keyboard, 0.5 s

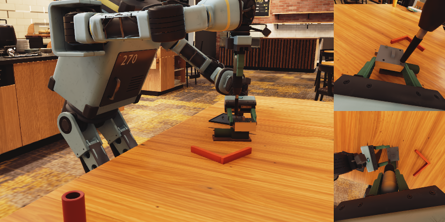R 241 138 1117, -1 100 0, 4 0 -100, 32. L 266 315 1119, -6 47 -88, -100 0 7, 70. Base. Camera 369, 0 24 97, 100 1 0

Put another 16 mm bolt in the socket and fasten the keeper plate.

R> f13 x32 L> x10
